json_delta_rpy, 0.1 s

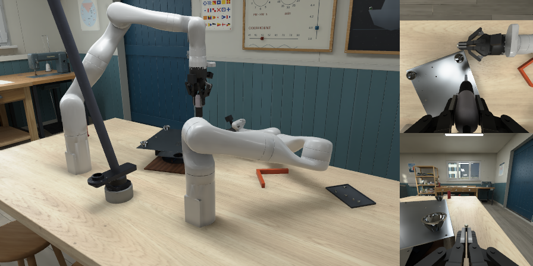R 567 -20 92, 0 100 -9, 100 0 0, 2. L 445 -32 281, 0 1 -100, 0 -100 -1, 31. Camera -679 -907 599, 75 58 -31, 61 -79 -2

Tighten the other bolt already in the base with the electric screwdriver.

{"right": {"grip": 0.01}, "left": {"grip": 0.25}}
